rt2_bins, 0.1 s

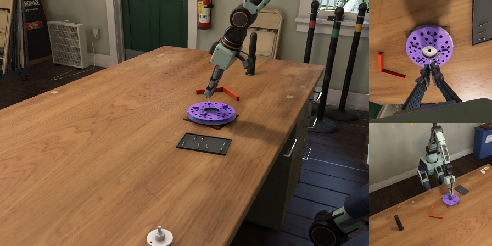R 593 -101 102, 39 -12 -91, 0 99 -13, 6. Base. Camera 156 946 509, 41 -81 -42, -89 -46 1

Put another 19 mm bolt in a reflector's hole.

0 130 124 123 136 123 118 244 128 128 128
